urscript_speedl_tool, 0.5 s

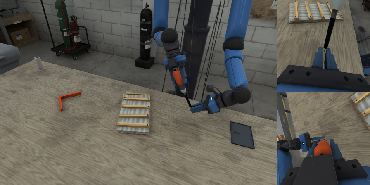R 201 453 727, 25 82 -52, -80 48 37, 39. L 280 586 686, -70 64 33, 43 0 90, 12. Base. Camera 665, 0 58 82, 100 -1 0

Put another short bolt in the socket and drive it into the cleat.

speedl(in_tool([0.004, 0.002, -0.009, 0.00, 0.00, 0.00]), a=5) # right
rq_move(252) # right
speedl(in_tool([-0.003, -0.001, -0.009, 0.00, 0.00, 0.00]), a=5) # left
rq_move(224) # left
set_base([0.000, 0.000, 0.000])
